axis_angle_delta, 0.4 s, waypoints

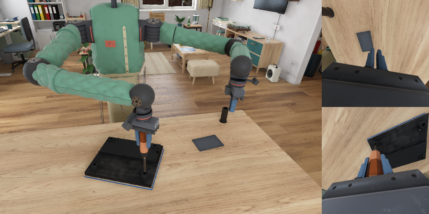R 907 77 222, 0 0 -100, -53 -85 0, 31. L 784 506 263, 0 0 -100, 97 -26 0, 8. Base. Camera 1530 20 758, -84 17 -51, 19 98 1

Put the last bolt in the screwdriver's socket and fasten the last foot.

right position: 0.0 0.0 -0.9; rotation: 0.80 -0.57 -0.15 0.1; gripper: 0.0
left position: 0.0 0.0 0.0; gripper: 0.9
base: 0.0 0.0 0.0
